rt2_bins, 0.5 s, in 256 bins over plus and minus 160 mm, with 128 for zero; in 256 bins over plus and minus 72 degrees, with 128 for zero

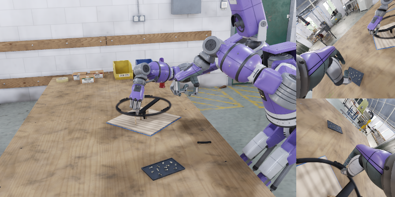R 649 -102 108, 14 -4 -99, 30 95 0, 1, tips 15 34 125, 17 55 126, 6 44 67, -10 41 60. L 493 231 284, 0 0 -100, -96 28 0, 13, tips 18 -27 106, 17 -67 108, 7 -44 74, -10 -40 65. Base. Camera 774 1269 646, -12 -94 -32, -99 14 -4

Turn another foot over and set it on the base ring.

0 129 128 124 128 128 128 255 128 128 128 128 128 128 128 128 128 128 128 128 128 128 128 128 128 128 219 128 128 128 128 128 128 128 128 128 128 128 128 128 128 128
